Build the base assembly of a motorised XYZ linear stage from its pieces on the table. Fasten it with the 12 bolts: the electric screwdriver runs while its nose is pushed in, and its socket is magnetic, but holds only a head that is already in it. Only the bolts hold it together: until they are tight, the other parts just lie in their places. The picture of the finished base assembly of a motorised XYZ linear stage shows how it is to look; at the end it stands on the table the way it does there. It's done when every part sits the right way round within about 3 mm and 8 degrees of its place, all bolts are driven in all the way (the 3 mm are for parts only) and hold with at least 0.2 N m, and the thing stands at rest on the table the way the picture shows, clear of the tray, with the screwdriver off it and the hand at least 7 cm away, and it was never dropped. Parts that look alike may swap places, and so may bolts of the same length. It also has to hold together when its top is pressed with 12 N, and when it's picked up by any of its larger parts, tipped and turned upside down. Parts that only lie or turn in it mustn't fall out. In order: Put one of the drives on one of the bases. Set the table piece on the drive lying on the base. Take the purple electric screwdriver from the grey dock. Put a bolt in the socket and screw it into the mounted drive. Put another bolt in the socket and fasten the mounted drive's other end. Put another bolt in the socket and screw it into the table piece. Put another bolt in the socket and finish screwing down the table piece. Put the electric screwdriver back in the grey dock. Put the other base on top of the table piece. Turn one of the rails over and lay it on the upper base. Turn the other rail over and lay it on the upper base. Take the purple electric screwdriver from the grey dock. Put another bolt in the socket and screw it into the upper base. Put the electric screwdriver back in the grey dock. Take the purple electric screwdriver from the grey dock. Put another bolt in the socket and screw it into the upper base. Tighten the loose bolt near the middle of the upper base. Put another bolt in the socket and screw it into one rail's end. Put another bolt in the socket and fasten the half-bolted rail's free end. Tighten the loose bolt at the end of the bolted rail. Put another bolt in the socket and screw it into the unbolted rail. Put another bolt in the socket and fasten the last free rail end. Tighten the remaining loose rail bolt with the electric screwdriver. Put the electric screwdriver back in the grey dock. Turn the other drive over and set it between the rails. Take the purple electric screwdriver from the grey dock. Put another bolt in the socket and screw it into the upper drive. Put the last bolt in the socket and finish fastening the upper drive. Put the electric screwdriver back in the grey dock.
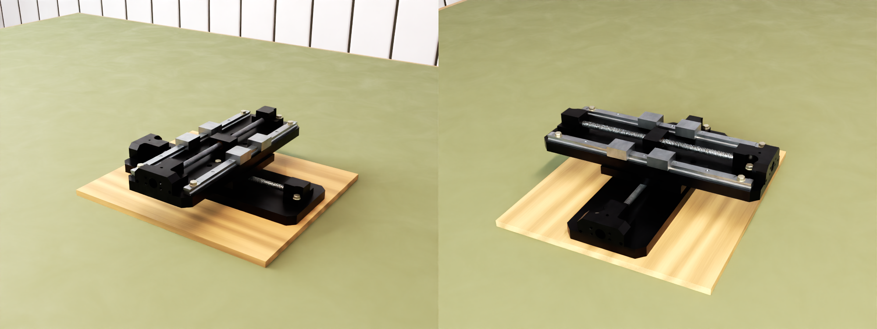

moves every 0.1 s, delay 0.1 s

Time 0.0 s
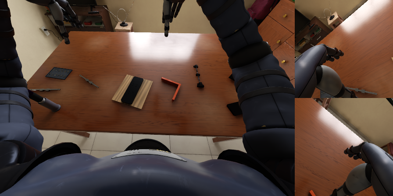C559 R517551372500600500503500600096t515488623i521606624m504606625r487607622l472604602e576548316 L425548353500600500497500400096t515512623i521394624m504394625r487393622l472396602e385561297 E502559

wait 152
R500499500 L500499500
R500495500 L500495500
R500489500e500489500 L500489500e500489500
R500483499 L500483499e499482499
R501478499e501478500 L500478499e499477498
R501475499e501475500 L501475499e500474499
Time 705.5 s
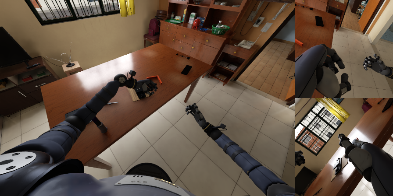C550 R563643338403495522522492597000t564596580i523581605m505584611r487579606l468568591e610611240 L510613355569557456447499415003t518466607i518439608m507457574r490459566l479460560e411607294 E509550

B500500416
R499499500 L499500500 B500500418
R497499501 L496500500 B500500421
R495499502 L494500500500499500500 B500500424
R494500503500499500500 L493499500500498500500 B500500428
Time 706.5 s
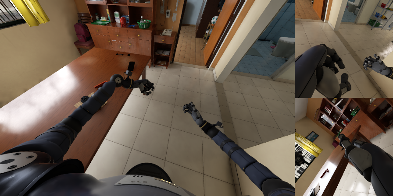C550 R559643341402495519519492598000t564596580i523581605m505584611r487579606l468568591e609612242 L505613356571557459450499413003t518466607i518439608m507457574r490459566l479460560e408607293 E509550

R488500506500497500500 L487500500500497500500 B500500462
R487500507500497500500 L486500500500497500500 B500500468
R486500507500497500500 L484500500500497500500 B500500476
R485500507500497500500 L484499500500497500500 B500500483
R485500507500497500500 L483500500500496500500 B500500491
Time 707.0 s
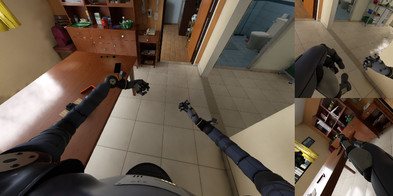C550 R552643344401495513514492599000t564596580i523581605m505584611r487579606l468568591e606613246 L497612356573557462455499411003t518466607i518439608m507457574r490459566l479460560e404606291 E509550

R484499507500496500500 L483500500500496499500 B501500498
R485499506500496499500 L483500499500497500500 B505500503
R488500506 L486500499500498500500 B510500507
R490501505500498500500 L489501501500498500500 B517500511
R491501505500498500500 L491501501500498500500 B523500514
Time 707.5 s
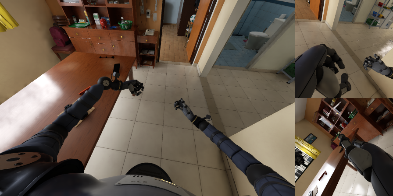C550 R544643347400495508508492599000t564596580i523581605m505584611r487579606l468568591e604613250 L489612356575557467460500408003t518466607i518439608m507457574r490459566l479460560e398605287 E509550

R492501505500498500500 L492501501500498500500 B529500517
R493501504 L493501501 B534501521
R493500503500498500500 L492501500500499500500 B539501524
R493500503 L492501500500498500500 B544501526
R495501503 L495500500 B550501528
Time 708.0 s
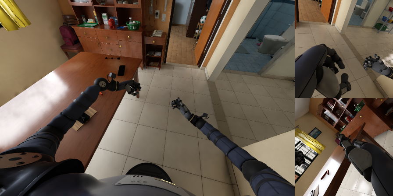C550 R540643349400495504505491600000t564596580i523581605m505584611r487579606l468568591e601614255 L485612356576557469463500407003t518466607i518439608m507457574r490459566l479460560e395605284 E509550

R496501503500499500500 L496500501 B554501531
R495501503 L495501501499499500500 B558502534
R494500503499498500500 L494501500 B562502537
R494500502 L493500499500499500500 B565502537
R497500502 B567502538
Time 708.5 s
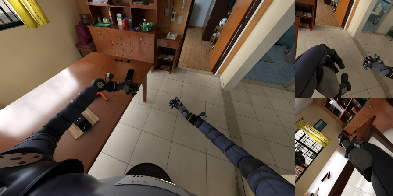C550 R537643350400495502503492600000t564596580i523581605m505584611r487579606l468568591e599614257 L482612355577557471465499406003t518466607i518439608m507457574r490459566l479460560e392604282 E509550

R497500501 L497500500500499500500 B570503541
R496500502500499500500 L496500500 B572503542
R496500502 L496501500500499500500 B574503542
L498501500 B574503542
R499500500 L499500500 B575503543
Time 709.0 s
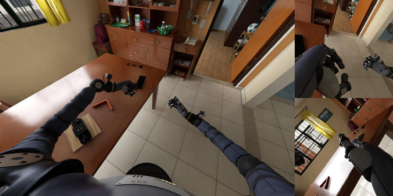C550 R536643350400495501501492600000t564596580i523581605m505584611r487579606l468568591e599614252 L480613355577557472467500406003t518466607i518439608m507457574r490459566l479460560e392603278 E509550

B575503543
R499500500 B574503543
L499500500 B573503542
B571503541
R501499499 L500500499 B569503540
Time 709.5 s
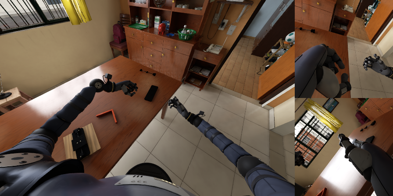C550 R536643350400495501501492600000t564596580i523581605m505584611r487579606l468568591e598614252 L480612355577557472467500406003t518466607i518439608m507457574r490459566l479460560e391603278 E509550

R502499498 L502500499 B567503538
R503499498 L503499500500501499500 B564503536
R503500498501501500500 L504499501 B561502534
R504500498 L504500500500501500500 B557502531
R504500497500501500500e501503494 L504500499 B553502529
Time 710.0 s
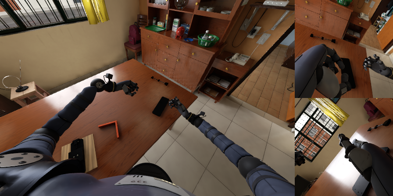C550 R537643349400495501502492600000t564596580i523581605m505584611r487579606l468568591e599613253 L482612355577556471465500406003t518466607i518439608m507457574r490459566l479460560e392604279 E509550

R503498498500501500500 L503499499500501500500 B548502528
R503499497500501500500 L503499500 B543502524
R505499497500502500500 L505499500500501500500 B538501521
R507500496 L507499499 B533501517
R507500496500502500500 L508499499500502500500 B527501514
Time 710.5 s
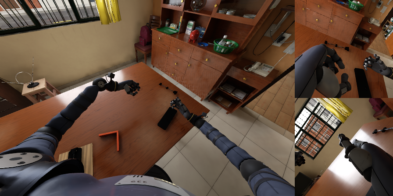C550 R539643349400495503504492600000t564596580i523581605m505584611r487579606l468568591e600614254 L484612356577557470464499407003t518466607i518439608m507457574r490459566l479460560e394604283 E509550

R506499497 L506499499 B521501512
R506499496500501500500 L506499499501501500500 B515501508
R506499496500501500500 L506499499501501500500 B509501505
R506499496500502500500 L507499500500502500500
R505499497 L506499499
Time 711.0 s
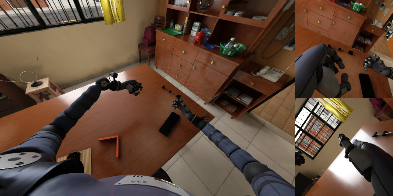C550 R543643347400495506506492599000t564596580i523581605m505584611r487579606l468568591e602614252 L488612356576557468461500408003t518466607i518439608m507457574r490459566l479460560e396605284 E509550

R503499498 L504499499
Le498497501
hold
R500500500
hold
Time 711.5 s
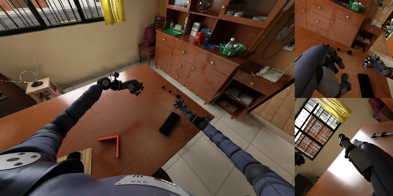C550 R544643347400495507508492599000t564596580i523581605m505584611r487579606l468568591e603614251 L489612356576557467460500408003t518466607i518439608m507457574r490459566l479460560e397604286 E509550

R501500499 L501500499
R501500499500501500500
L501500500
R500500500500500500500 L500500500
hold
